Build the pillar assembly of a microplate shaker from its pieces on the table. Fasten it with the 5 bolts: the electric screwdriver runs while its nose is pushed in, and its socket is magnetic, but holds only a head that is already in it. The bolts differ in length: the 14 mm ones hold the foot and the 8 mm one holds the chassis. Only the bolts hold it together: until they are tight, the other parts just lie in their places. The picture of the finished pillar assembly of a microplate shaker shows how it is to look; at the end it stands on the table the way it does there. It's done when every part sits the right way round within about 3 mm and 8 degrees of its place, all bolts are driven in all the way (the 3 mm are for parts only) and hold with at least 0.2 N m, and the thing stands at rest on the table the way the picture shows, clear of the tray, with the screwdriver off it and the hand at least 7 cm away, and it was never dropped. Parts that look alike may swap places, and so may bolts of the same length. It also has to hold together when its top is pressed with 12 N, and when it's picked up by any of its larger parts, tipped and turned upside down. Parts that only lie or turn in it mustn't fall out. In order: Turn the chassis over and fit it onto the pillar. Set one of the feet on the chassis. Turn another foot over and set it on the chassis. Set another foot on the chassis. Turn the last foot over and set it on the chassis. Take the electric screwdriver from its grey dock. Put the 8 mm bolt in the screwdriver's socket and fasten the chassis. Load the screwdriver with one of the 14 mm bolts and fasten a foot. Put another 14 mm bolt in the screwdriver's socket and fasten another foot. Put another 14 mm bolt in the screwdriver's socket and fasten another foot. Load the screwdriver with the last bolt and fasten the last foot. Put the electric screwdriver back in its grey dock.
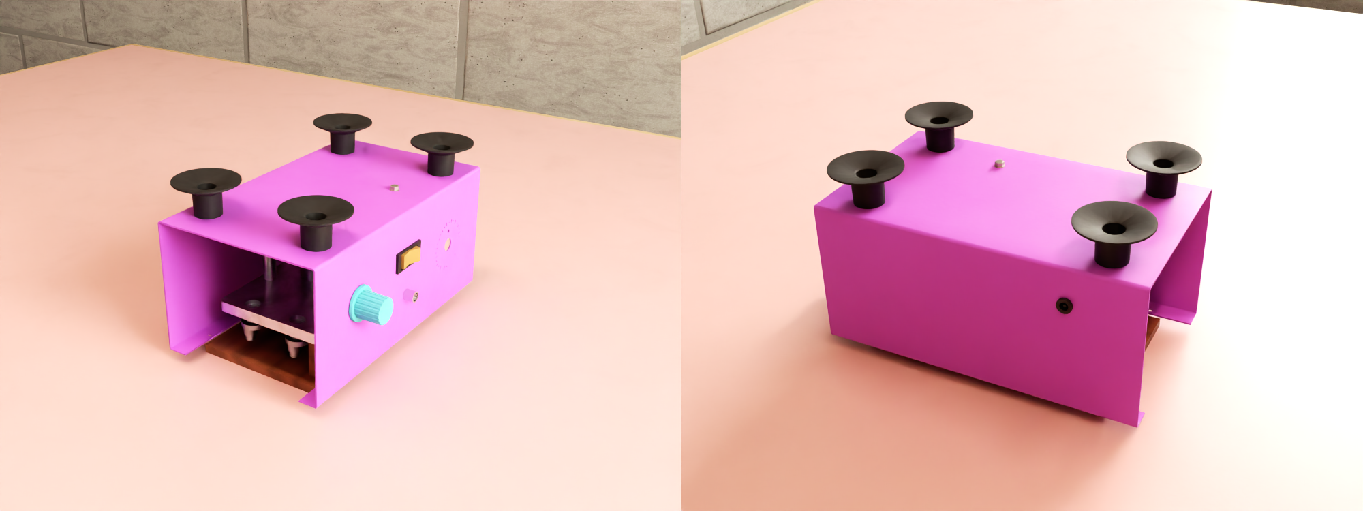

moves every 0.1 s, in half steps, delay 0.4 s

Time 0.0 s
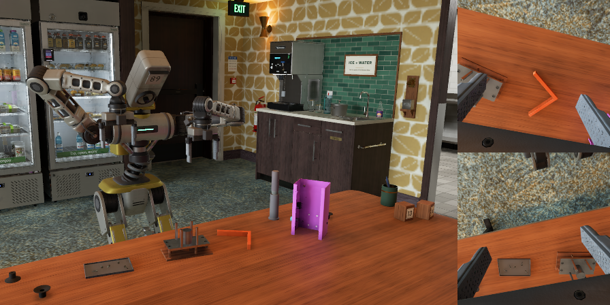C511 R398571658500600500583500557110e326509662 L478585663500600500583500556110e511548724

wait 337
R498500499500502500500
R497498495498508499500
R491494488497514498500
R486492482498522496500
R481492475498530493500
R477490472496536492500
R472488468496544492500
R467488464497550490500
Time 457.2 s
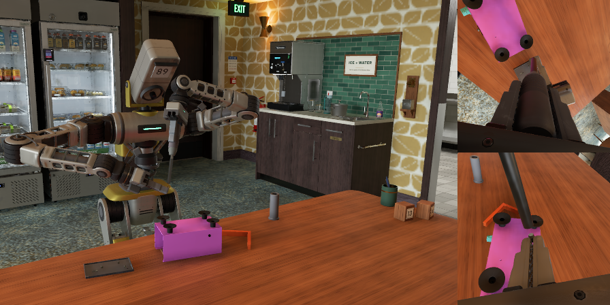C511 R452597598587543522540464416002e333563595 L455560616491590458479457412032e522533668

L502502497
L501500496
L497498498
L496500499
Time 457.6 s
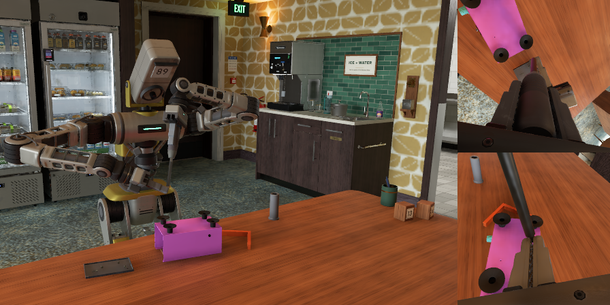C511 R452597598587543523540464416002e333563595 L455563615491590457479457412032e522534668

L496500502500500500500
L498502503
L498502503
L499502504
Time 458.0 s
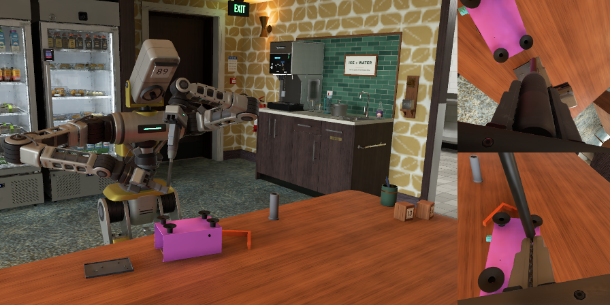C511 R452597598587543522539464416002e333563595 L455563614492590458479457412032e522534667

L500502503
L502502501
L503502500
L504500498
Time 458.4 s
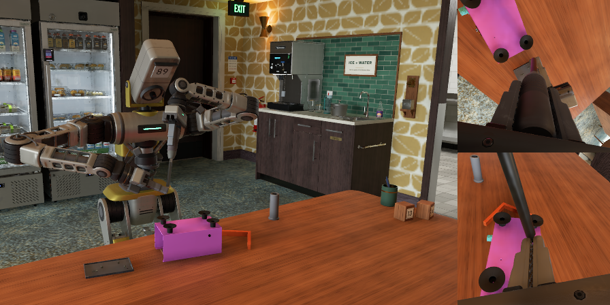C511 R452597598587543523540464416002e333563595 L454563615492590457479457412032e521533667

L502502497
L498506496
L494510495
L494512495
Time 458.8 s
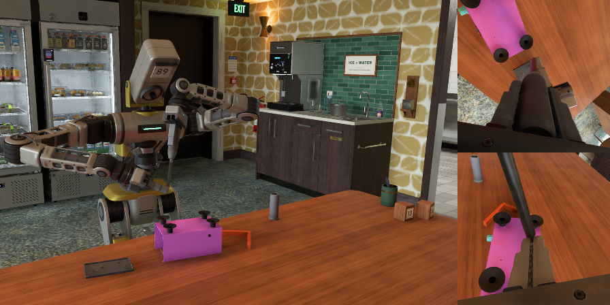C511 R452597598587544522540464416002e333563595 L455563615491590457479456412032e522534668

L497510495
L498508496
L497506498
hold
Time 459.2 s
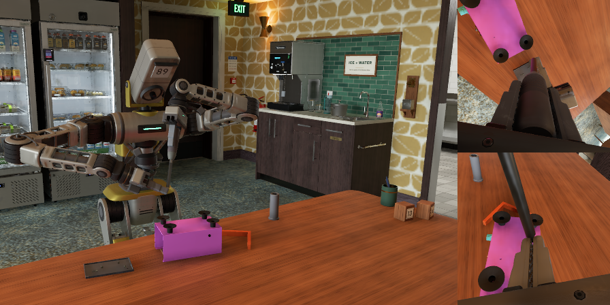C511 R452598598587544522540464416002e333563595 L454564614492590458479457412032e522534667

L497502500
L500496503
L502494504
L500498503
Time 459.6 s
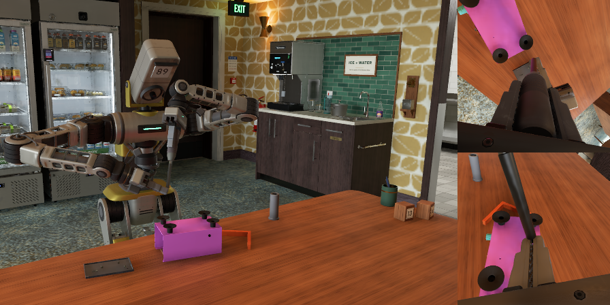C511 R452598598587544522539464415002e333563595 L454564614492590458480457412032e521534667

hold
hold
hold
hold
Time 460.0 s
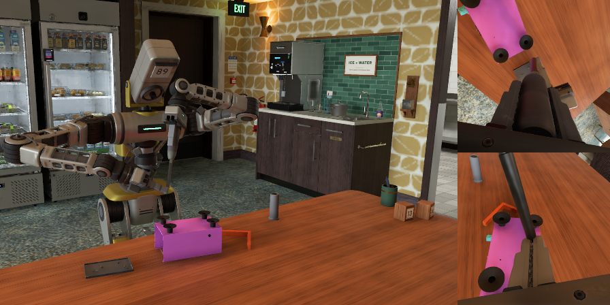C511 R452597598587544522540464416002e333563595 L455563614492590458479457412032e522534667

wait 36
R500500500500500500514
R500500500500500500512
hold
hold
R500500500 L500496503
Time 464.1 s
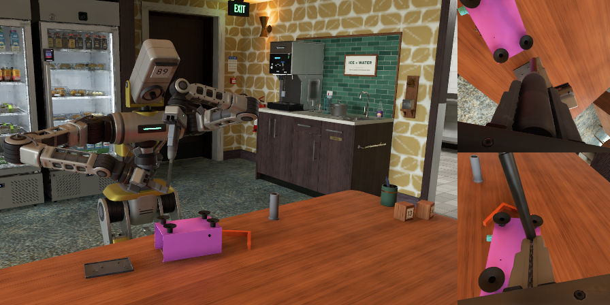C511 R452597598587543522540464416002e333563595 L455563614492590458479457412032e522534667

L501480511501500498500
L504466521505498497500
L505482517516496490500
L508514506525494484500
L508538499529490482500
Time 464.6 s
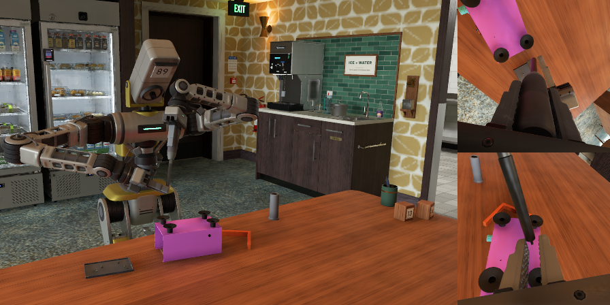C511 R452597598587543522540464416014e333563594 L454564614491590458479457412032e522534667

R500502500 L508546496530488485500e467490474
R497508500493500499500 L508556496529484489500e470490479
R493516499483500499504 L508562493529482495500
R487524497473500499500 L505566491525482504500
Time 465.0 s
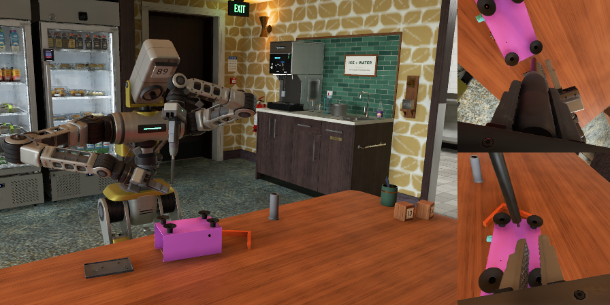C511 R452597598587543522540464416014e333563594 L456561617499595468479469407032e518530665

R484530495468500498500 L502566491517484514500
R482532494465498496500 L498550496510488516500
R482534496465496496500 L498528499505492514500
R482536496464496494500 L500512500
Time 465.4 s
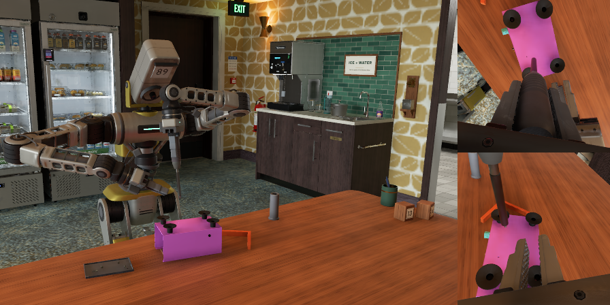C511 R451599598587544520539459418017e332563595 L457573616509599491488492401032e512530660

R483536499465494493500
R483536502466492491500
R484534500467490490500
R486534499471490488500e505484494
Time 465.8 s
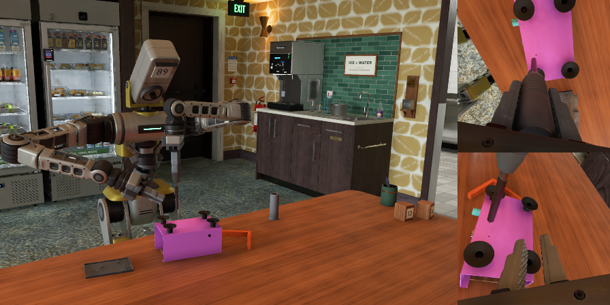C511 R448605597588546511539441429018e329563597 L457584615501600501497501400032e514538658

R487530497475490486500
R484530500475488486500
R483534502475486483500
R483534502475486480504
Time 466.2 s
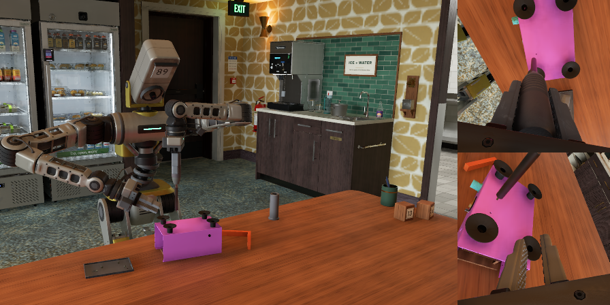C511 R444613597591542503538421452018e327565599 L457585615499600501498501400032e514538659

R483532502476486479500
R483530502478486476497
R483530502480486474500
R485528503483488474500
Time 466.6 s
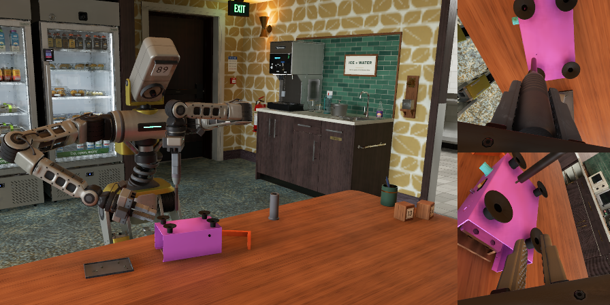C511 R442619597594534504533411469018e330562597 L458585615499600501498501400032e515537658

R486522505484490475500
R489516504488490480500
R493510502493494487500
R494506501496496492500
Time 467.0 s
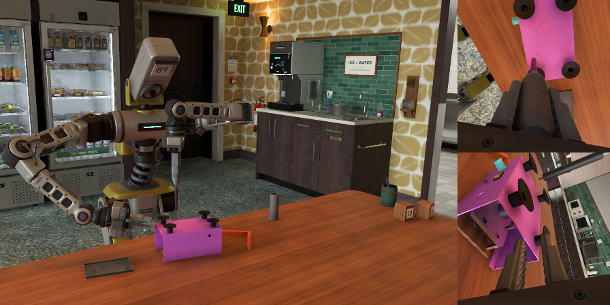C511 R438626598598518510519403488019e333567595 L458585615499600501498501400032e515537658

R497502500498498496504
hold
R500500500500500500497
hold
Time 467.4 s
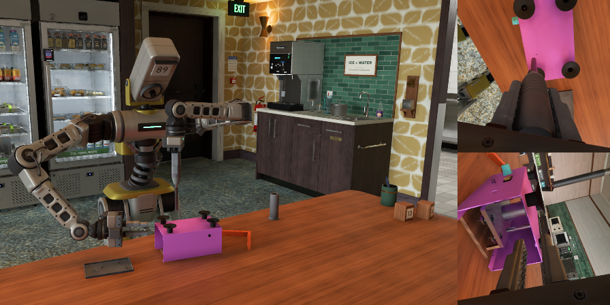C511 R435631599599502517502400500019e337572594 L458585615499600501498501400032e515537658

hold
hold
hold
hold
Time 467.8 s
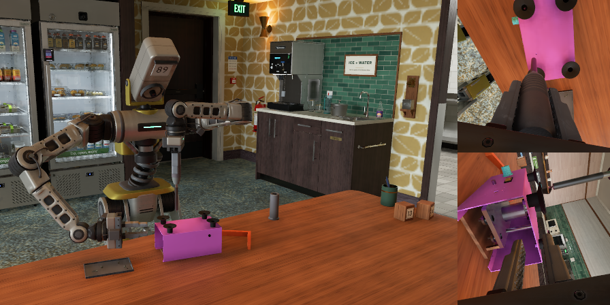C511 R435631599598501518500400501021e338573594 L458585615499600501498501400032e515537658

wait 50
R513500500
R538502504500502500500
R558502507
R564500509
R561498510
R555498510
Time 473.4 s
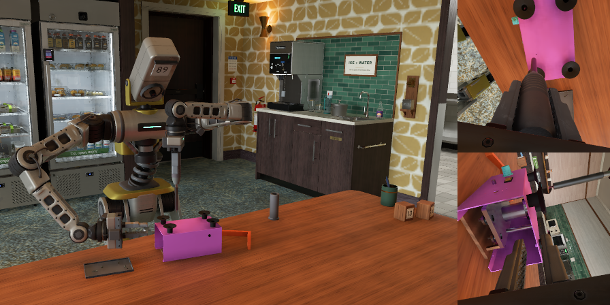C511 R435631599598501518501400501020e338573594 L457585615499600501498501400032e515537658

R551500509
R544500509
R538500507
R529500505
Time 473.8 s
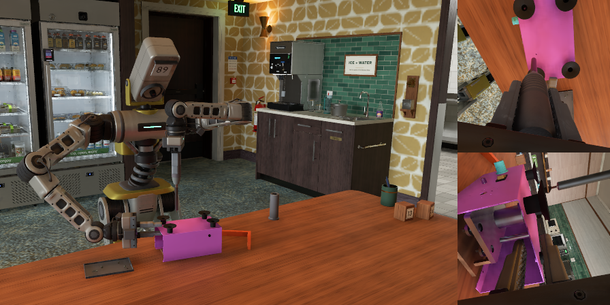C511 R447631600599500517500400500020e346577592 L458585615499600501498501400032e515537658

R520500503
hold
hold
R497500500500500500480
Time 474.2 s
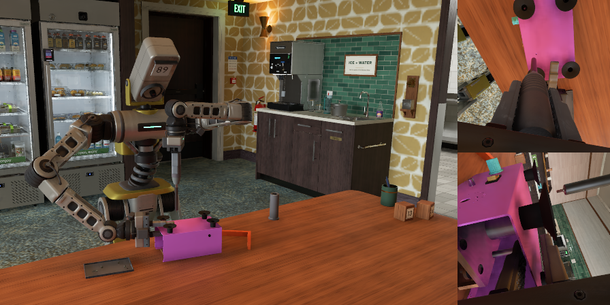C511 R458631602599500517500400501020e352581591 L458585615499600501498501400032e515537658

hold
R500500500
hold
hold
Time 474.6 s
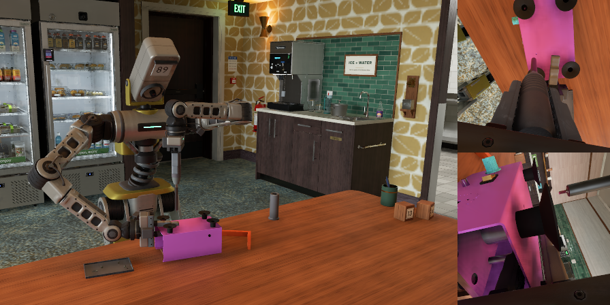C511 R461631602599501517500400501020e354582591 L458585615499600501498501400032e515537658

hold
hold
hold
hold
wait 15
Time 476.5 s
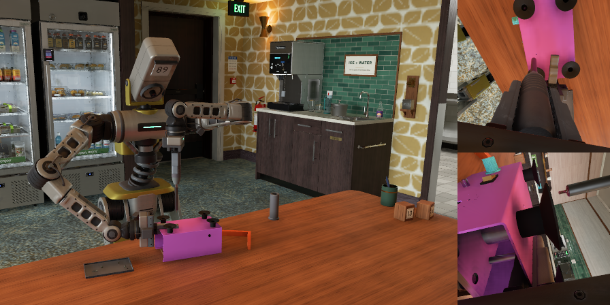C511 R461631602599500517500400500001e354582591 L457585615499600501498501400032e515537658

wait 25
R499498502
R496498502500502500500
R493498502
R493498502500502500500
R496500502
R498500503
hold
R499500502500500500500
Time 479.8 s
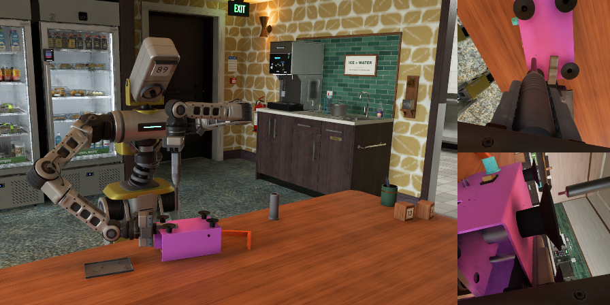C511 R460631603599501516501400500001e353582591 L458585615499600501498501400032e515537658

hold
hold
hold
hold
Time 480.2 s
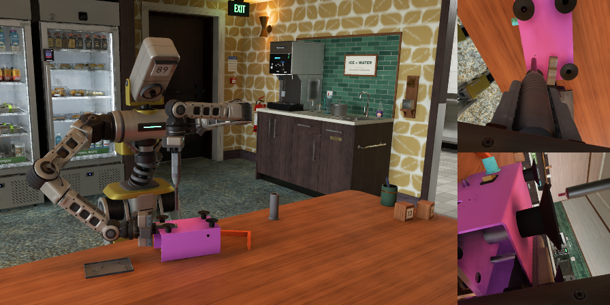C511 R460631603599500515500400500001e352582591 L458585615499600501498501400032e515537658

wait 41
R499498502
hold
R498498503
hold
R500500503
hold
hold
hold
hold
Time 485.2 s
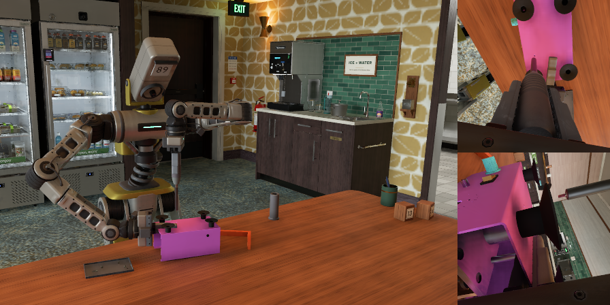C511 R459631603599501515501400500001e352582592 L458585615499600501498501400032e515537658

hold
hold
hold
hold
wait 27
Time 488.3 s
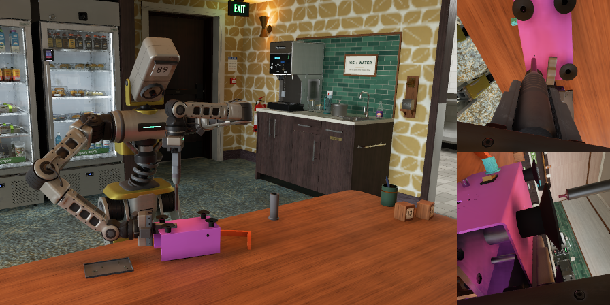C511 R459631603599500515500400500001e352582592 L457585615499600501498501400032e515537658

hold
hold
hold
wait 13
L498502499
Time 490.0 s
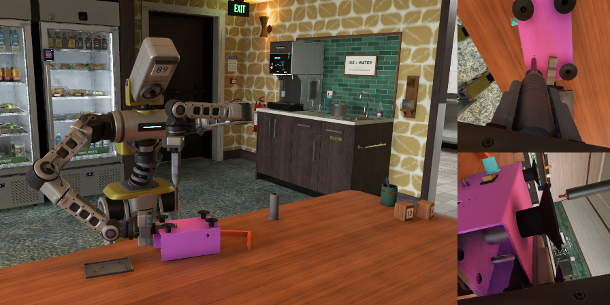C511 R459631603599500515500400500001e352582592 L457585615499600501498501400032e515537658

L498510499
L498518499
L500524500
L500524500
L500522500
L499518502
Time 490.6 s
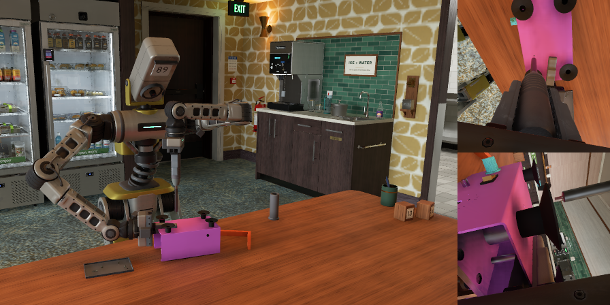C511 R459631603599500515500400500001e352582592 L457586615499600501498501400032e515538658

L500512500
L500508500
hold
hold
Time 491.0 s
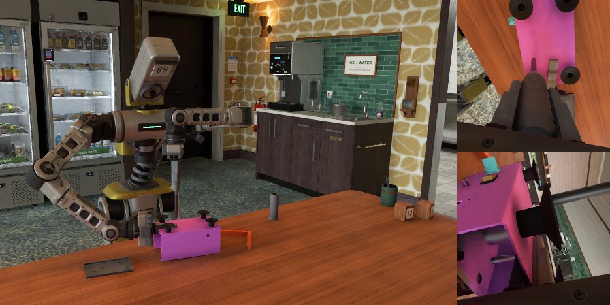C511 R459631603599500515500400500001e352582592 L457592615499600501498501400032e515541658

hold
hold
hold
hold
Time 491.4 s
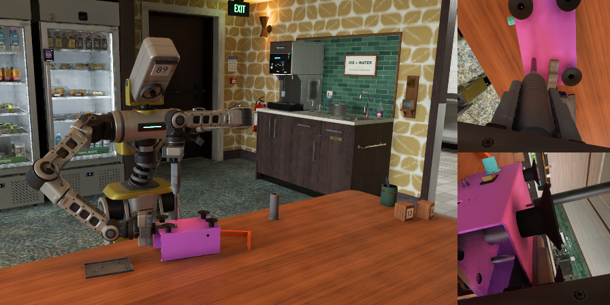C511 R459631603599500515500400500001e352582592 L457594615499600501498501400032e515542658

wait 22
L500498500
hold
hold
hold
hold
hold
hold
hold
hold
hold
L501502498
L501508498
hold
hold
hold
hold
hold
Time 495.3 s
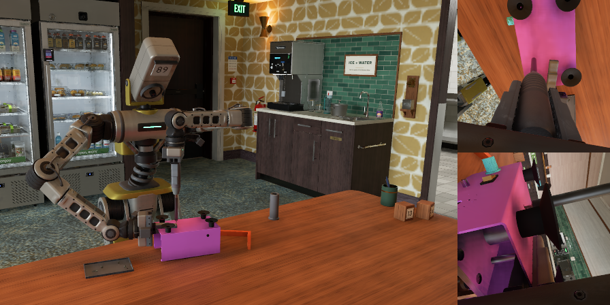C511 R459631603599500515500400500001e352582592 L457594614499600501498501400032e515542658

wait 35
L499502502
L500500503
hold
L500500503
L499502504
L500502503
L501500498
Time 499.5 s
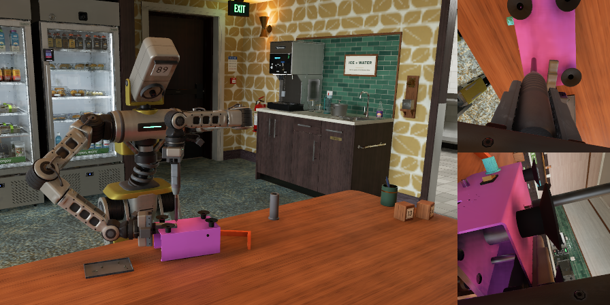C511 R459631603599500515500400500001e352582592 L457594614500600500498500400032e515542658

L501500498
hold
L500500500
hold
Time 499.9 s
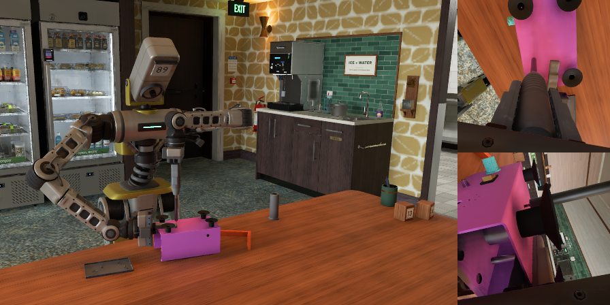C511 R459631603599500515500400500001e352582592 L457595615499600500498500400032e515542658

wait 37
L500500500
L498502499
L500504500
L500508500
L500508500
hold
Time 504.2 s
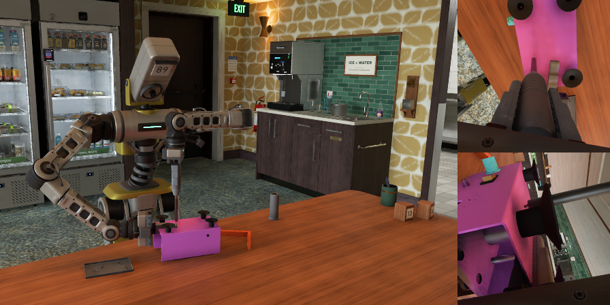C511 R459631603599500515500400500001e352582592 L457595615499600501498501400032e515543658

L500506500
hold
hold
hold
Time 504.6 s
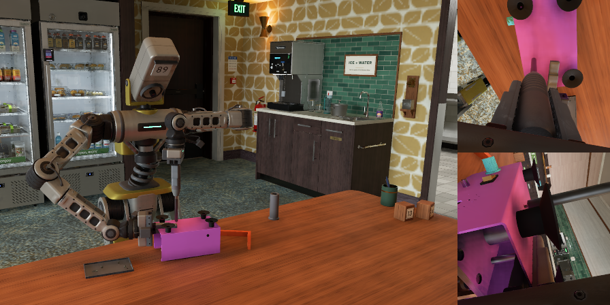C511 R459631603599500515500400500001e352582592 L457596615499600501498501400032e515543657

hold
L500508500
hold
L502508501
L502508501
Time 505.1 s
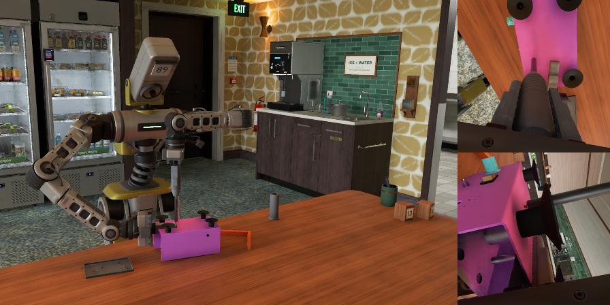C511 R459631603599500515500400500001e352582592 L457596614499600501498501400032e515543657

L500510500
hold
hold
L502508501
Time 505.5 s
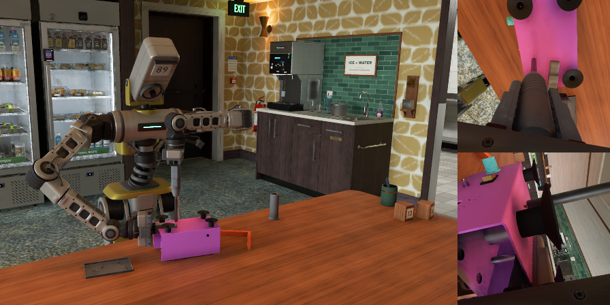C511 R459631603599500515500400500001e352582592 L457596615499600501498501400032e515543657

L502510501
hold
hold
hold
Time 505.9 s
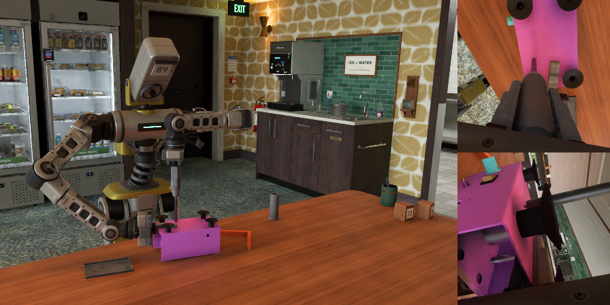C511 R459631603599500515500400500001e352582592 L457596615499600501498501400032e515543657

L500510500
hold
hold
hold
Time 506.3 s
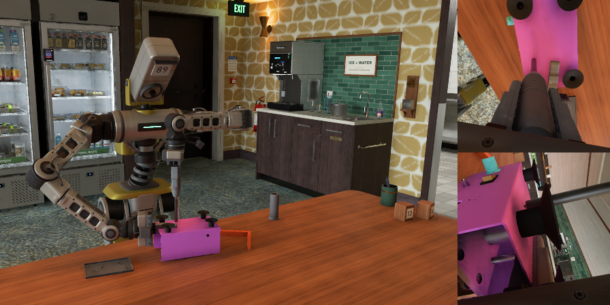C511 R459631603599500515500400500001e352582592 L457597615499600500498500400032e515543658

hold
hold
hold
hold
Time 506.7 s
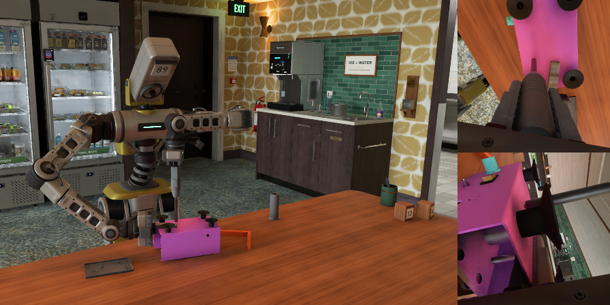C511 R459631603599500515500400500001e352582592 L457597615499600501498501400032e515543657

hold
hold
L502510501
hold
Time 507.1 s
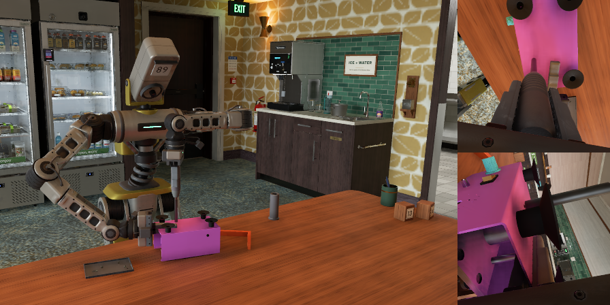C511 R459631603599500515500400500001e352582592 L457597615499600501498501400032e515543657

hold
L500510500
hold
hold
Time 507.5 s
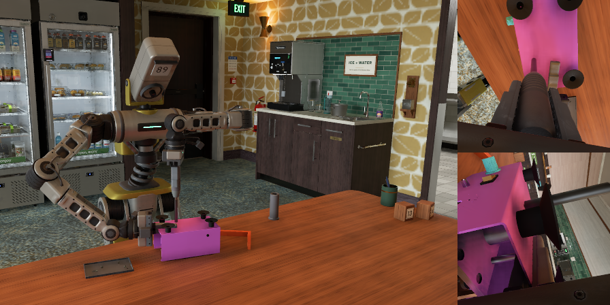C511 R459631603599500515500400500001e352582592 L457597615499600500498500400032e515543657

hold
hold
L500510500
hold
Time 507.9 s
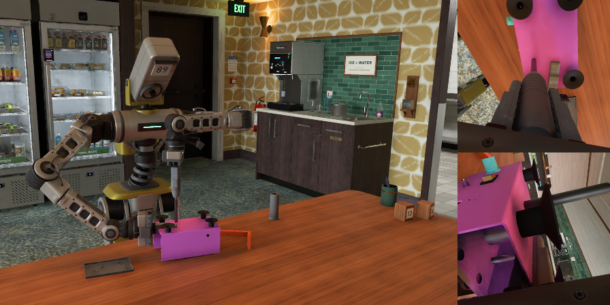C511 R459631603599500515500400500001e352582592 L457597615499600501498500400032e515543657

hold
hold
hold
hold
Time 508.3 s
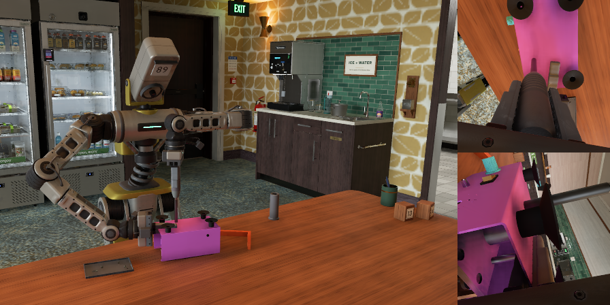C511 R459631603599500515500400500001e352582592 L457597615499600501499501400032e515543657

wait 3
Le503522500
Re504496498 L502510501
hold
hold
L500512500
hold
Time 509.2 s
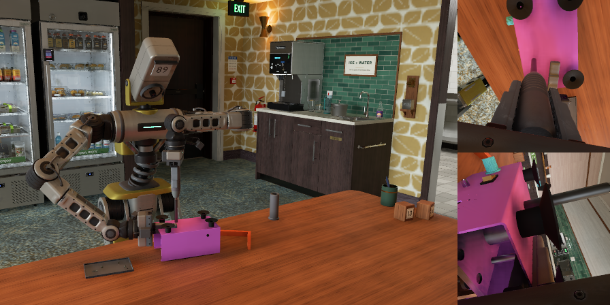C511 R459631603599500515500400500001e352582592 L457597615499600501498501400032e515545657

hold
hold
hold
hold
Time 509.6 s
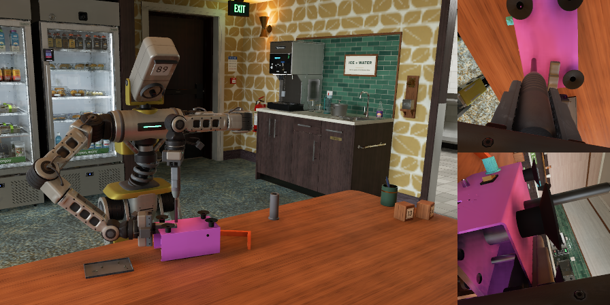C511 R459631603599500515500400500001e352582591 L457597615499600501498501400032e515545657

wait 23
R502500501500500500519
hold
hold
hold
hold
hold
hold
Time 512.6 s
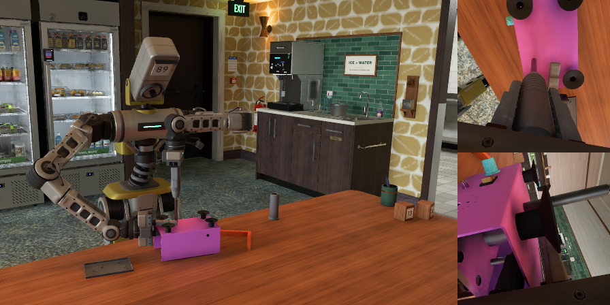C511 R460631604599500515500400500020e353582591 L457597615499600501498500400032e515545657

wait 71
R484500498 L503508500
R459500494 L503504500
R438502492 L501500498
R429502490 L500498500
